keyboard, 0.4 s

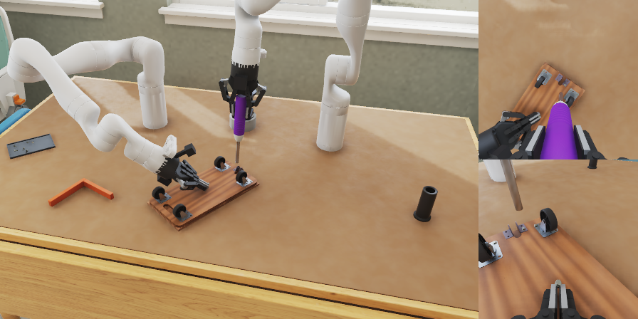R -112 828 1050, 76 64 10, 13 0 -99, 2. L 6 612 1125, -9 100 -2, 97 8 -22, 36. Camera 868, 0 57 82, 100 0 0

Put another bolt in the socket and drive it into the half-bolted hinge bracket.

R> a14 r24 s2 x2 L> a8 r2 s41 k2 j15 x9
